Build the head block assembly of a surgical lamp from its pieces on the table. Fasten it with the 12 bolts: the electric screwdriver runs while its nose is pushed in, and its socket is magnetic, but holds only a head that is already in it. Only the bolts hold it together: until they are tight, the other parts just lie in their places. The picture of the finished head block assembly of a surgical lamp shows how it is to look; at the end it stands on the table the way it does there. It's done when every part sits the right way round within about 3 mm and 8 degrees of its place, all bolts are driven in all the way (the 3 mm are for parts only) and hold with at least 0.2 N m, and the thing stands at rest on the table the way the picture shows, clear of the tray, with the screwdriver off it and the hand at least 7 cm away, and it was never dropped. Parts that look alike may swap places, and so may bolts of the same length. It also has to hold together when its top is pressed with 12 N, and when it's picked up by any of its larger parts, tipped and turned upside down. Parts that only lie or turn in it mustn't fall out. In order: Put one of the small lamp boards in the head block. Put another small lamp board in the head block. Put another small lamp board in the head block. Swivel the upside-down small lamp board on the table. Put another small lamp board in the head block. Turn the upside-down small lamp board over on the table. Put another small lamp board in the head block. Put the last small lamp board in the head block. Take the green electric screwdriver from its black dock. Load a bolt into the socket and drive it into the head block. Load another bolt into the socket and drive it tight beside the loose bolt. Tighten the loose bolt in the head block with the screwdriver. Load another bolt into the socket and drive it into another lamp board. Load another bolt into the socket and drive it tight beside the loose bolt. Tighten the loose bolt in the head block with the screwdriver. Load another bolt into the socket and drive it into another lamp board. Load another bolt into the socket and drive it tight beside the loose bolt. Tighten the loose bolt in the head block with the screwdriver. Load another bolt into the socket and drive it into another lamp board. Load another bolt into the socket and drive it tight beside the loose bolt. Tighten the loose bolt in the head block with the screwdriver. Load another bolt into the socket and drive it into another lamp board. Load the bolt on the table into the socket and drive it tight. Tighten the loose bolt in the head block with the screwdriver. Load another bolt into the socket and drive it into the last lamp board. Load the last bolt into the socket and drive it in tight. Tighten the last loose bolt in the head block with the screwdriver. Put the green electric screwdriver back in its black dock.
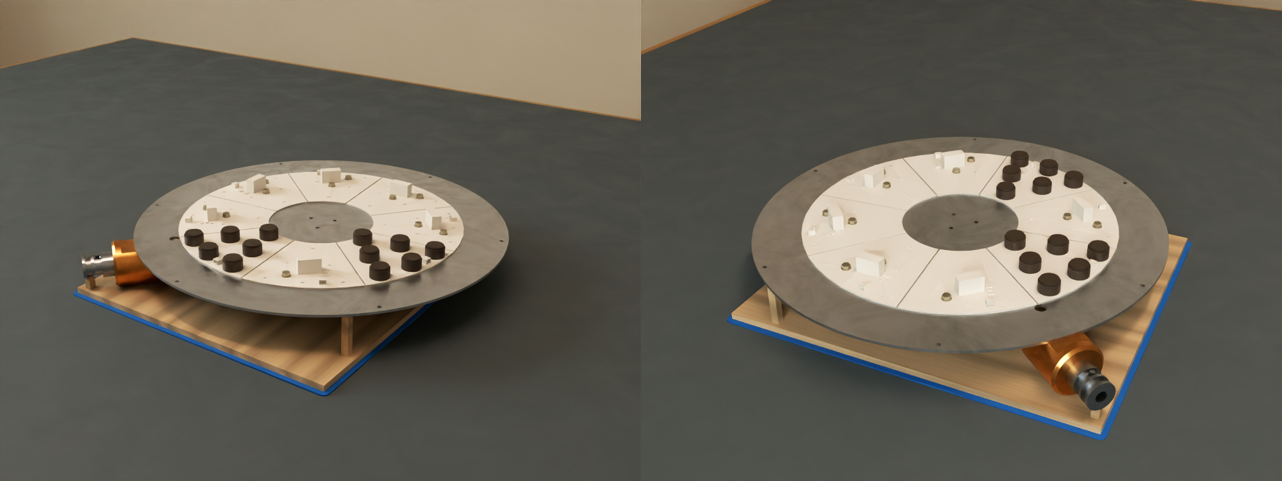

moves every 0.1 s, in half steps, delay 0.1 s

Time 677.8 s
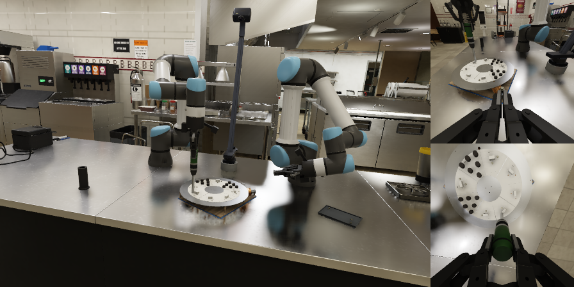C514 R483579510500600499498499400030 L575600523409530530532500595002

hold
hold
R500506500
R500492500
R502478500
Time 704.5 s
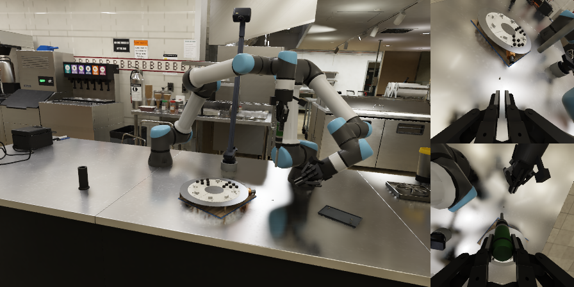C514 R573549524500600499499499400030 L599606511429566524486452587008

L580520460529452445500
L580522460524448446500
L578522460520444445500
L578520460516442446500
L578518460511442449500
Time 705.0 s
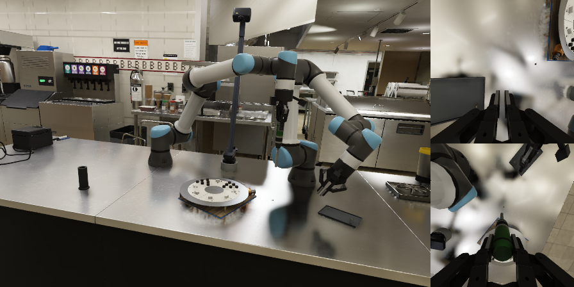C514 R573549524500600499499499400030 L621612500458589516427456552008

L577518458505440450500
L577520458501438451500
L574524461497440456500
L567530466494446462500
L542536478495466474500
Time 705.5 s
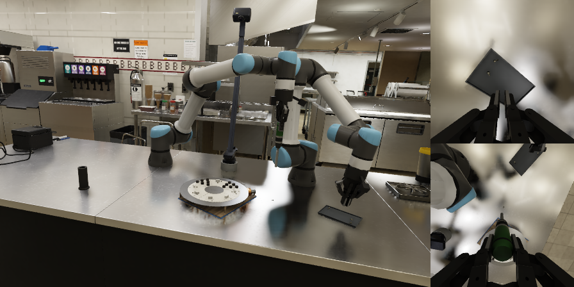C514 R573549524500600499499499400030 L643618488494600505400495495008

L516538491497486487500
L502528498
L500518502
hold
L500504500
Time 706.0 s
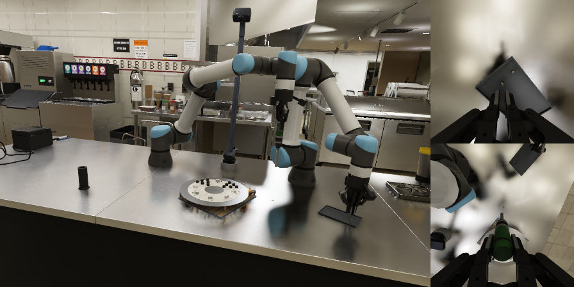C514 R573549524500600499499499400030 L645625488500600503401500489008

hold
L498500500500498500500
hold
L500500500
hold
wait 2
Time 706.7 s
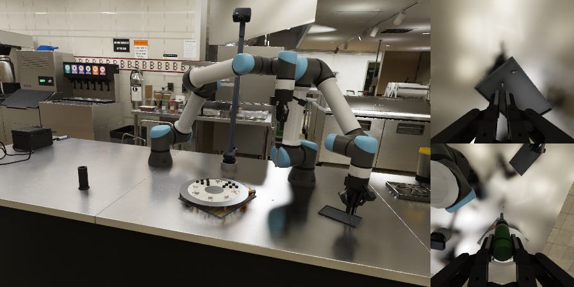C514 R573549524500600499499499400030 L645625487500600503401500488008

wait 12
L498508500500496500500
L496518499500490500500
L496520499500488500500
L498516498500492500500
L500512498
L500510500
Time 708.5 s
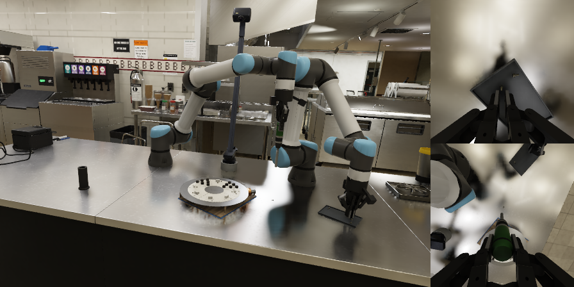C514 R573549524500600499499499400030 L645629487500600504402500482008

hold
hold
hold
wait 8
L500502500500500500495
hold
